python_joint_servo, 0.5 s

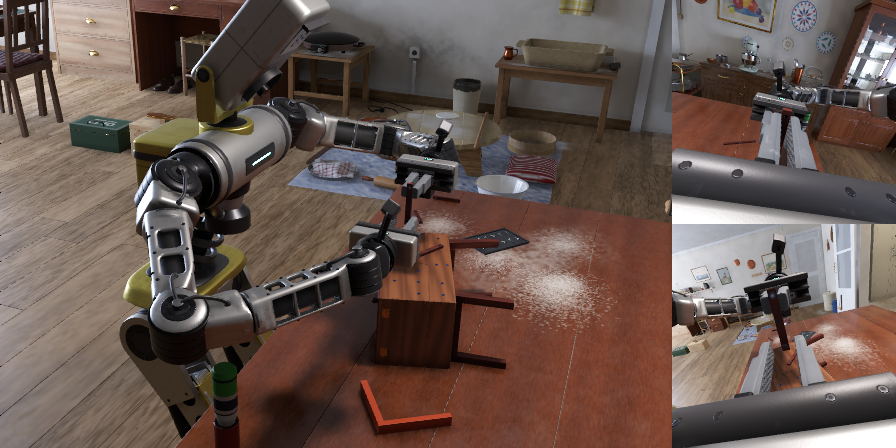R joints 58 54 -62 111 -25 39 -79, 409 -34 312, 0 100 0, 100 0 0, 26. L joints 64 50 -61 112 -32 36 -66, 409 10 357, 0 -100 0, -100 0 0, 9. Torso joints 382. Base. Camera 767 -1263 885, -33 85 -41, 93 38 2
right.servo_j([1.010, 0.948, -1.089, 1.937, -0.436, 0.684, -1.385])
right.gripper.move(0.026)
left.servo_j([1.113, 0.879, -1.060, 1.958, -0.560, 0.636, -1.155])
left.gripper.move(0.009)
torso.move(0.382)
base.move(0.000, 0.000, 0.000)

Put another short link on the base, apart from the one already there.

right.servo_j([1.036, 0.887, -1.124, 1.938, -0.480, 0.625, -1.351])
left.gripper.move(0.000)
